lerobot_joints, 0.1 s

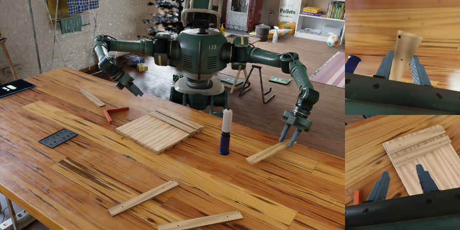R joints 123 78 -123 103 -41 79 66, 382 -286 897, -12 68 -73, 76 53 37, 54. L joints 101 44 -119 46 -47 65 -55, 640 388 835, 29 -34 -89, 72 69 -3, 35. Torso joints 249. Base. Camera 1942 39 1592, -89 -9 -45, -11 99 2
{"right_j1.pos": 122.6, "right_j2.pos": 77.9, "right_j3.pos": -123.1, "right_j4.pos": 103.5, "right_j5.pos": -40.8, "right_j6.pos": 79.1, "right_j7.pos": 65.7, "right_grip.pos": 49, "left_j1.pos": 101.2, "left_j2.pos": 43.7, "left_j3.pos": -118.8, "left_j4.pos": 45.7, "left_j5.pos": -47.0, "left_j6.pos": 65.3, "left_j7.pos": -54.8, "left_grip.pos": 32, "t1.pos": 249.4, "forward.pos": 0.0, "left.pos": 0.0, "turn_left.pos": 0.0}

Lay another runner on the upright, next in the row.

{"right_j1.pos": 122.6, "right_j2.pos": 77.9, "right_j3.pos": -123.1, "right_j4.pos": 103.5, "right_j5.pos": -40.8, "right_j6.pos": 79.1, "right_j7.pos": 65.7, "right_grip.pos": 49, "left_j1.pos": 103.2, "left_j2.pos": 43.6, "left_j3.pos": -114.4, "left_j4.pos": 42.2, "left_j5.pos": -43.8, "left_j6.pos": 73.7, "left_j7.pos": -60.8, "left_grip.pos": 0, "t1.pos": 249.3, "forward.pos": 0.0, "left.pos": 0.2, "turn_left.pos": 0.0}
